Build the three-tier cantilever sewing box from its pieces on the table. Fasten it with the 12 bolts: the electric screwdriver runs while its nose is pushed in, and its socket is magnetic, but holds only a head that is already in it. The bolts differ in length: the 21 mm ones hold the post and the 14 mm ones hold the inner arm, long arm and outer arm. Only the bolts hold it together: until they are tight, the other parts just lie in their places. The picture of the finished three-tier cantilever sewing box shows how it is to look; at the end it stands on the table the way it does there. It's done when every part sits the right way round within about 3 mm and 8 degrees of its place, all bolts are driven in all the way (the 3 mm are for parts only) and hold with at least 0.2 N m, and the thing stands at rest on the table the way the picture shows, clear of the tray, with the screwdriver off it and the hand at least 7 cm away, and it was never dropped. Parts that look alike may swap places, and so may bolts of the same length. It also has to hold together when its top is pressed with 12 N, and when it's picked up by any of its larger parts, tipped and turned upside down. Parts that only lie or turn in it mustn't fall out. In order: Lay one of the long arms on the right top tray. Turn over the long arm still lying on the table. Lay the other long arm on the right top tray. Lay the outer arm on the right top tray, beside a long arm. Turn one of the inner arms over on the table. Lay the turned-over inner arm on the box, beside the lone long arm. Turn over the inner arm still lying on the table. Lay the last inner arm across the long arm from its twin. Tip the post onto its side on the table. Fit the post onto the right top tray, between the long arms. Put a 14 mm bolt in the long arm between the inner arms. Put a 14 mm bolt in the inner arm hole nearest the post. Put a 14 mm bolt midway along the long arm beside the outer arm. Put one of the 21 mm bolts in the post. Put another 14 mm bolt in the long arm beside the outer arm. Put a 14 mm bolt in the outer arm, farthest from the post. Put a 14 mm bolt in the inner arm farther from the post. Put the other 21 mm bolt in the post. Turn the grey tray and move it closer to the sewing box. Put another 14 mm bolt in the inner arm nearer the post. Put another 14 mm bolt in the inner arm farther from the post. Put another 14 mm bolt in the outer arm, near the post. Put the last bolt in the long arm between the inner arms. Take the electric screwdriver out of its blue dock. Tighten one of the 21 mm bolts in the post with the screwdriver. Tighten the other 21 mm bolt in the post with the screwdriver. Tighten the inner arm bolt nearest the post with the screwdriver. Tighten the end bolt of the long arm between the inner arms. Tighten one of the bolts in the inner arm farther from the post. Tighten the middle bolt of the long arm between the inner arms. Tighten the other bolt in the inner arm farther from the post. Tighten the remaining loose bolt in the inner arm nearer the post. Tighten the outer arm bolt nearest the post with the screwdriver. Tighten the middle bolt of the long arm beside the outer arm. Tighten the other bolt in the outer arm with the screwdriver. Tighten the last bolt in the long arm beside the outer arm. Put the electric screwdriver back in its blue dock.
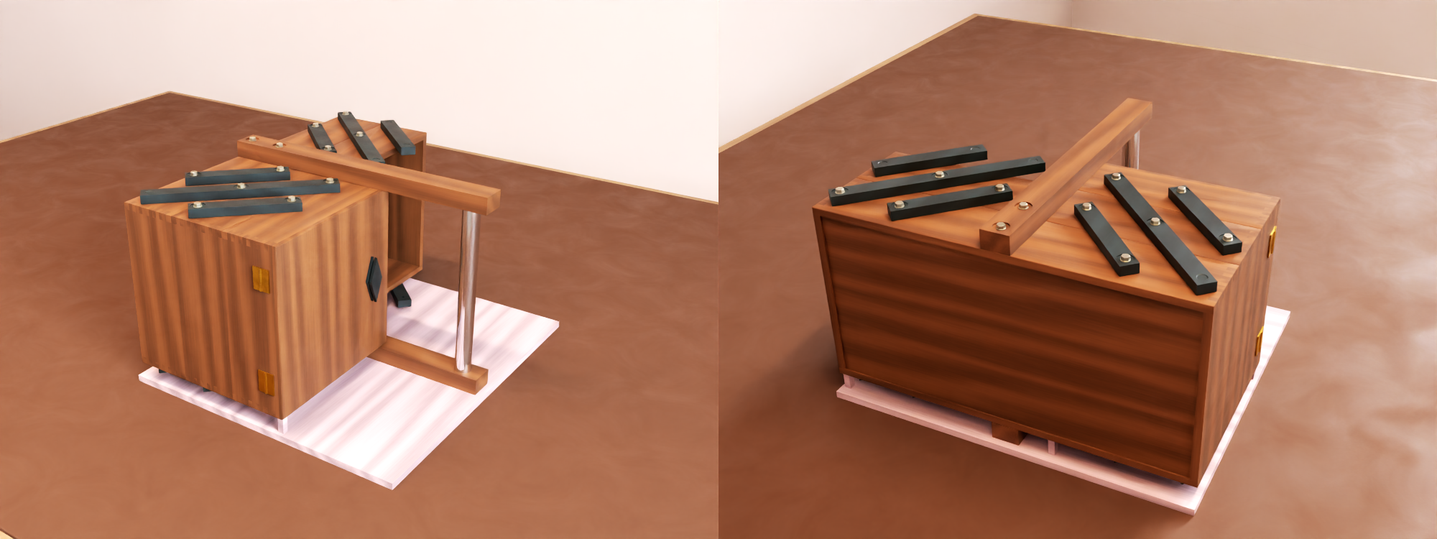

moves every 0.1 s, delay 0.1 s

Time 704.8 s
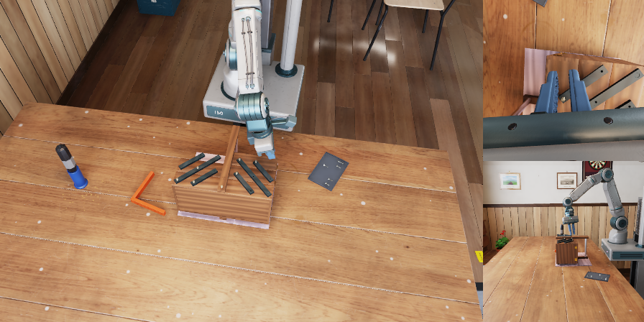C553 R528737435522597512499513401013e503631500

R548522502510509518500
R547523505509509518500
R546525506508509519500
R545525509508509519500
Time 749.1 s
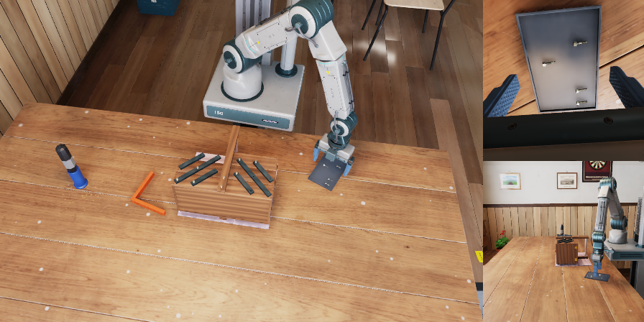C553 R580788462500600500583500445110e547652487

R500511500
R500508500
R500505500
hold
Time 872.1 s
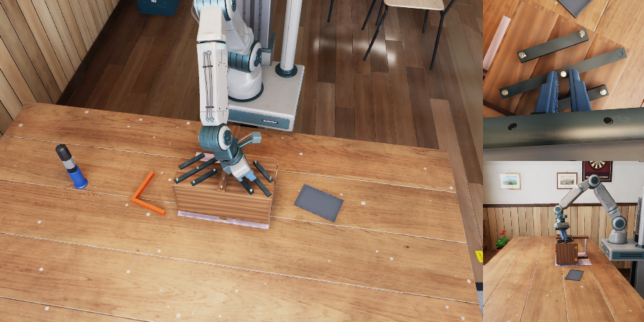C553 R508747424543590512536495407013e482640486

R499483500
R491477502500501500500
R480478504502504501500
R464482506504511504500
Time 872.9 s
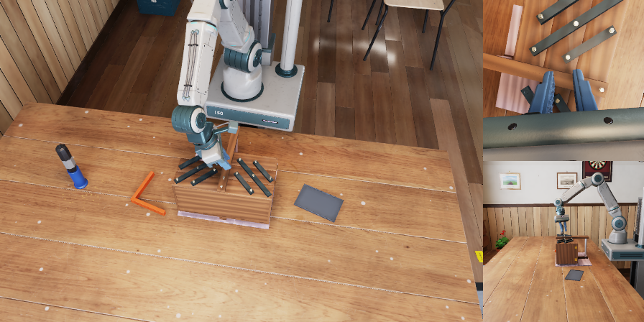C553 R484735428537592509507508401028e480636495

R443494509508523508506
R443495510507523508500
R443496510507524507507
R443497510506524507500
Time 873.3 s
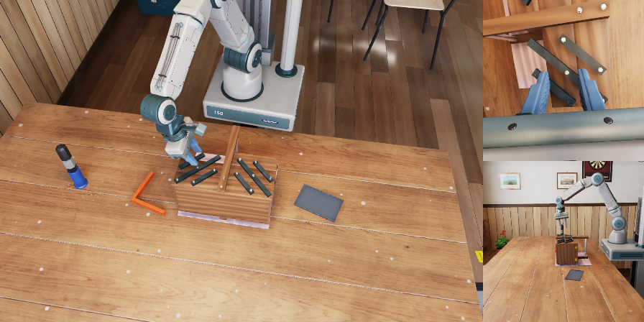C553 R464733431531595508477515404041e478636496

R443497509506524507506
R443497510505524507500
R442498510505524507506
R442499509505524507500
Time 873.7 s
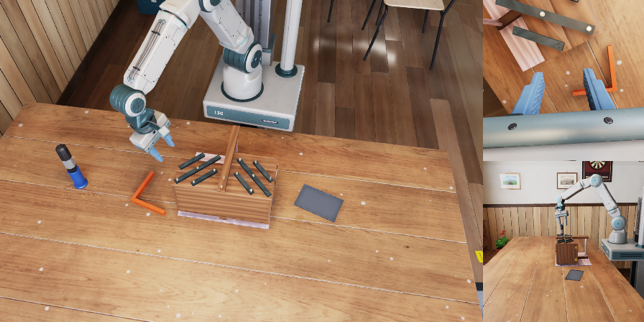C553 R441732434524597506445519419053e473637496

R443499508504524507509
R443499508503524507500
R443499509503524507500
R442500510503524506500
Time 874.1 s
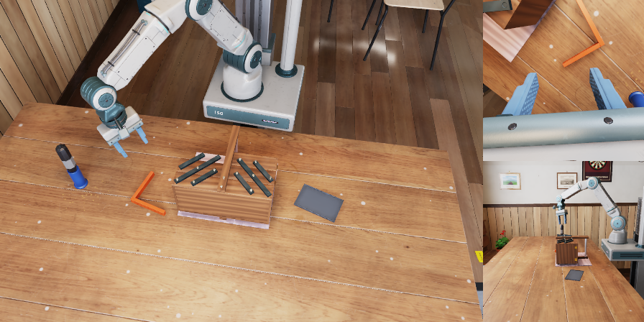C553 R418731437517598504419516443062e466641493

R442501509502525506500e481516489
R442501510501525506500
R444501509501524507500
R443503510501524506500
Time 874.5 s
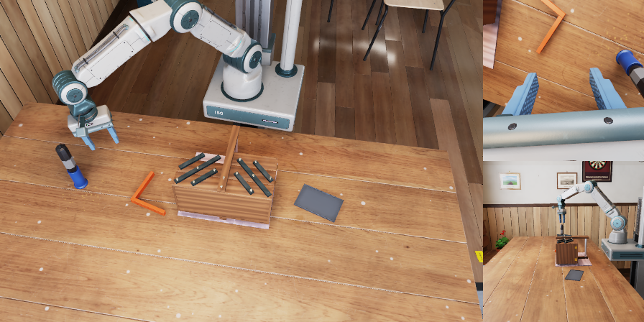C553 R395731441510599502404510475062e458648489

R443504509500524506500
R447505509499522505500
R453504508499519505500
R460505507500513504500
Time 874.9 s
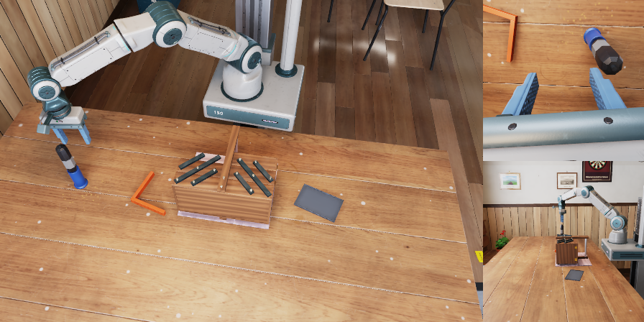C553 R372733444503600500400503506062e447658487

R467506505500506502500
R477507504
R485507503
R493505500
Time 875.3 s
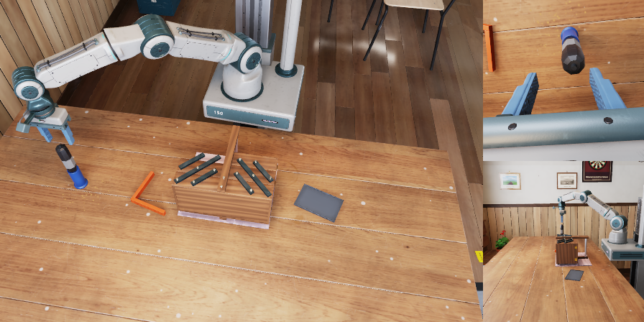C553 R360736446501600500401501515062e437669486

R497503500
hold
hold
hold
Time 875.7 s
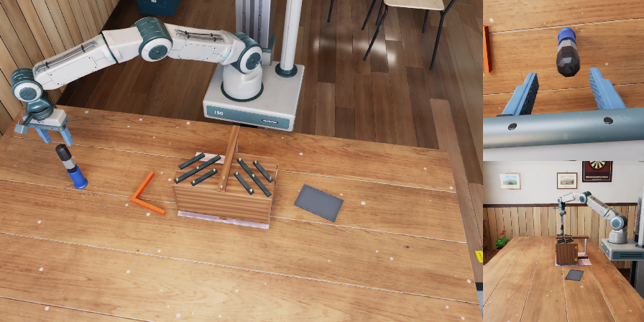C553 R359736446501600500401501515062e436670486

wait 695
R498506499500499500500
R496515499500497501496
R495525500500496501500
R496531500500496500490
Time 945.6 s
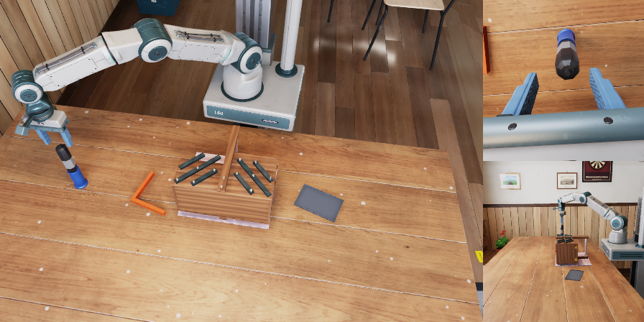C553 R358739446500600500401500513060e435671486

R498534500
R499535500
R501529500500500501500
R501524500
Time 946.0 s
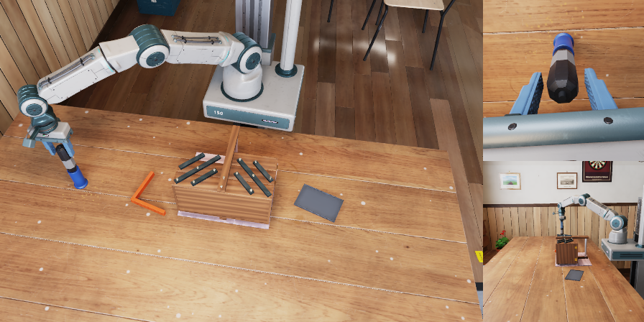C553 R357752446500600500400500510050e433675485

R500517499
R500513500
R500507500
R500503500
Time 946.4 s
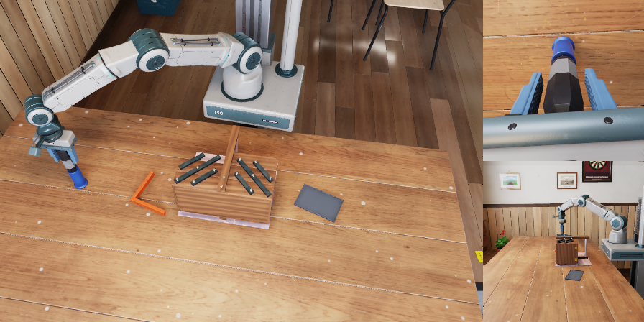C553 R357760446500600500400500510050e433677484

hold
R500500500500500500460
R500500500500500500460
R500500500500500500460
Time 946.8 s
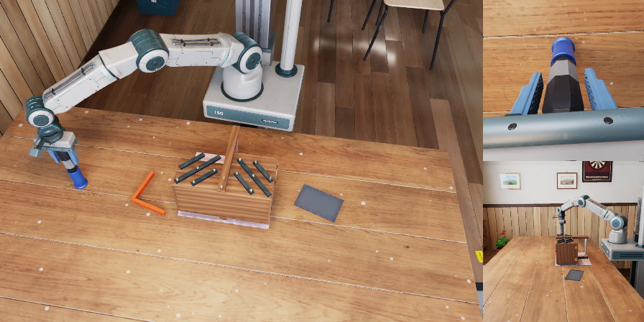C553 R357761446500600500400500510047e432678484

R500500500500500500490
R500500500500500500490
R500500500500500500490
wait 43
R500496500
R500486500
R500474500
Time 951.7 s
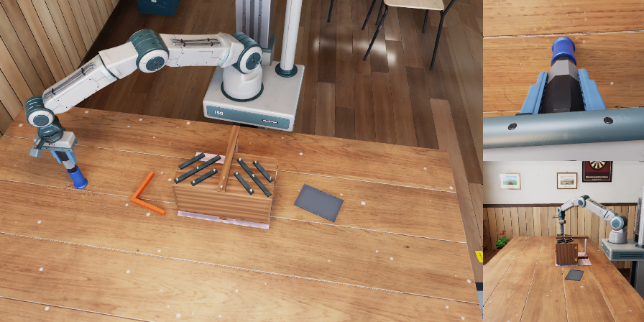C553 R357761446500600500400500510034e432678484

R501464501
R501463501
R500462500
R500464500
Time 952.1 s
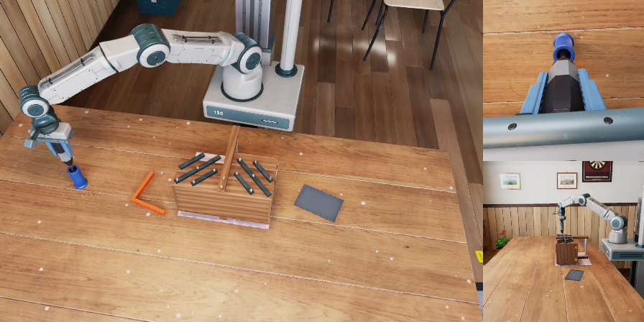C553 R357749446500600500400500510034e434673485

R500463500
R505461499500499500500
R515458496500498500500
R527457492500496500500e523474498
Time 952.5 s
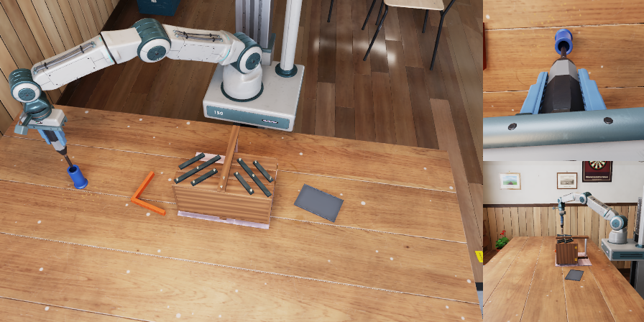C553 R358733445500600500400500509034e436668487

R538462489500495500500
R545469488500495500500
R549475487500495500500
R551478487501494500500
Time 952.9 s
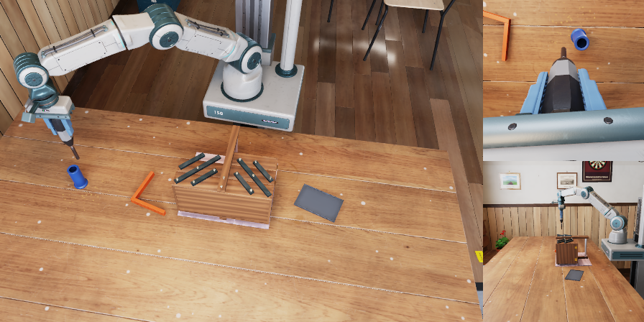C553 R371720442499600500400499503034e447658487

R552481486501494500500
R553484485500494499500
R553486485500494499500
R554488485500495500500
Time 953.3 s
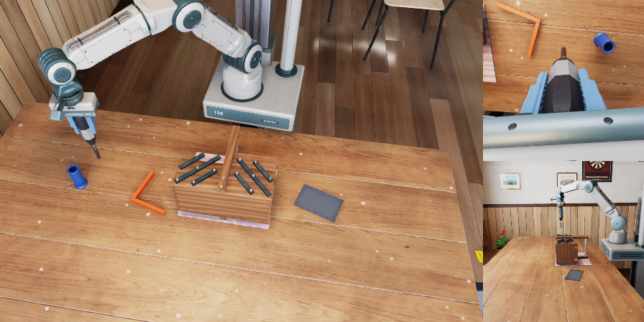C553 R392713436499600500400499495034e462646489

R554490485500495500500
R555490486500494500500
R555491486500494499500
R555493485500494499500
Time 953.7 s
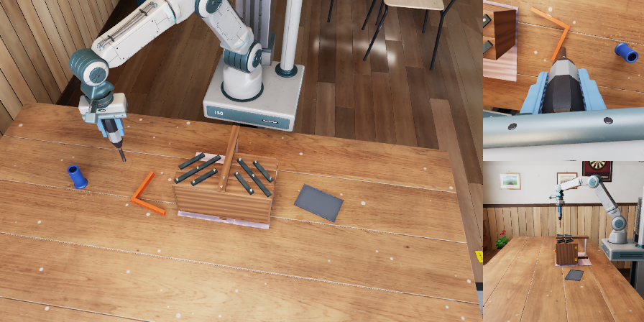C553 R417708430499600500401499486034e477637495

R554494485500495500500
R554495485500494500500
R554495486500494500500
R554496486500494500500
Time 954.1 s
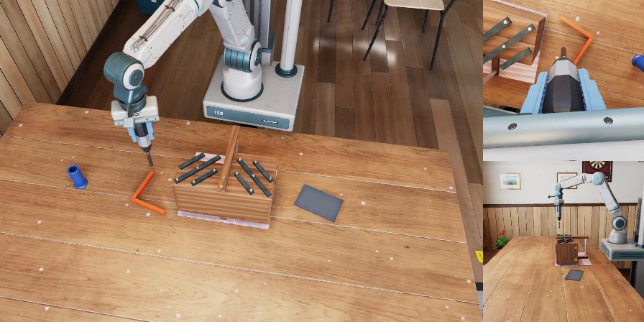C553 R439707424499600500402499478034e486633498

R554497485500495500500
R554498485500495499500
R553500485500494499500
R551501487500494500500
